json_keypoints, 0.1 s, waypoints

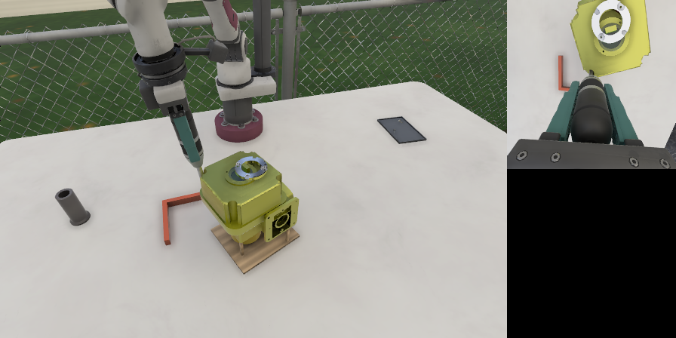R 440 -151 264, -8 10 -99, 100 4 -7, 36. Camera 866 -125 561, -74 15 -65, 22 97 -4
{"arm": {"points": [449.2, -163.2, 382.9, 412.3, -152.7, 265.8, 467.9, -150.3, 261.8]}}

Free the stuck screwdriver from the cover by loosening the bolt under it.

{"arm": {"points": [451.3, -161.4, 379.6, 413.3, -152.2, 263.9, 458.7, -150.0, 258.2]}}
